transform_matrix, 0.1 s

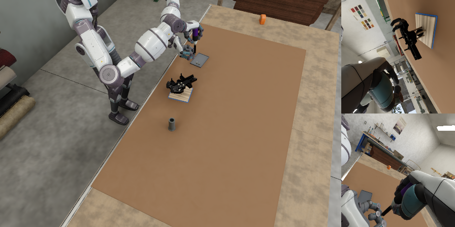R 695 55 1098, 21 21 -95, 43 86 28, 25, tips 22 37 152, 33 82 154, 9 83 153. L 711 62 977, 95 26 -18, -27 96 -3, 0, tips 25 -45 133, 28 -72 134, 9 -55 81. Base. Camera 1094 -1167 2033, -25 54 -80, 91 42 0
right matrix: -0.878 0.429 0.212 0.695 0.470 0.858 0.209 0.055 -0.092 0.283 -0.955 1.098; gripper: 0.025; thumb: 0.022 0.037 0.152; index: 0.033 0.082 0.154; middle: 0.009 0.083 0.153
left matrix: -0.161 -0.272 0.949 0.711 -0.080 0.962 0.262 0.062 -0.984 -0.034 -0.177 0.977; gripper: 0.000; thumb: 0.025 -0.045 0.133; index: 0.028 -0.072 0.134; middle: 0.009 -0.055 0.081
base: 0.000 0.000 0.000

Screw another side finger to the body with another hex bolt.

right matrix: -0.878 0.429 0.212 0.695 0.470 0.858 0.209 0.054 -0.092 0.283 -0.955 1.099; gripper: 0.010; thumb: 0.023 0.060 0.144; index: 0.031 0.072 0.152; middle: 0.008 0.070 0.148
left matrix: -0.161 -0.272 0.949 0.711 -0.080 0.962 0.262 0.062 -0.984 -0.034 -0.176 0.969; gripper: 0.002; thumb: 0.025 -0.043 0.133; index: 0.027 -0.074 0.135; middle: 0.009 -0.055 0.088
